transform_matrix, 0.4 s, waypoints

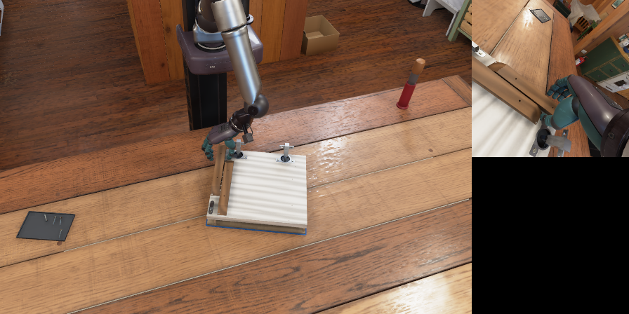R 457 -92 69, 0 0 -100, -29 -96 -1, 44, tips 15 17 124, 21 76 125, 4 76 125, -12 77 122, -28 79 109. Base. Camera 1362 -338 1087, -64 21 -74, 31 95 1
matrix: 0.957 -0.291 0.004 0.457 -0.291 -0.957 0.004 -0.092 0.003 -0.005 -1.000 0.069; gripper: 0.044; thumb: 0.015 0.017 0.124; index: 0.021 0.076 0.125; middle: 0.004 0.076 0.125; ring: -0.012 0.077 0.122; little: -0.028 0.079 0.109
base: 0.000 0.000 0.000

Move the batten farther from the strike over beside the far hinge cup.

matrix: 0.957 -0.291 0.006 0.457 -0.291 -0.957 0.004 -0.093 0.004 -0.005 -1.000 0.068; gripper: 0.034; thumb: 0.015 0.022 0.124; index: 0.021 0.071 0.125; middle: 0.004 0.071 0.125; ring: -0.012 0.072 0.122; little: -0.028 0.075 0.109
